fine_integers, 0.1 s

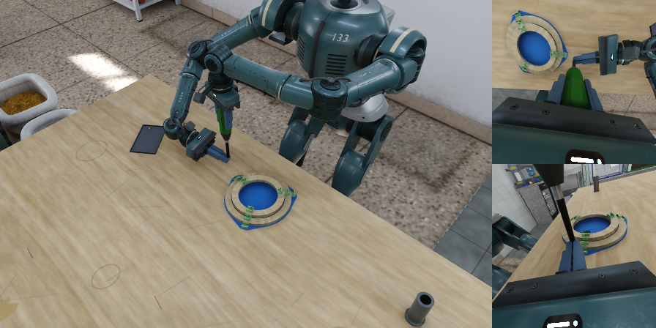R 438 -108 825, -25 94 -22, 97 26 0, 1. L 437 -98 985, 0 0 -100, -17 -99 0, 33. Base. Camera 1043 619 1759, -48 -51 -72, -70 71 -3
43823,-10800,82479,-11526,-15012,-9232,109,43726,-9799,98485,-31260,2697,5,3345,0,0,0

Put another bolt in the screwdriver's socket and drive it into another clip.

43796,-10780,82527,-11506,-15003,-9242,0,43737,-9624,98698,-31267,-3122,-56,0,0,1,0
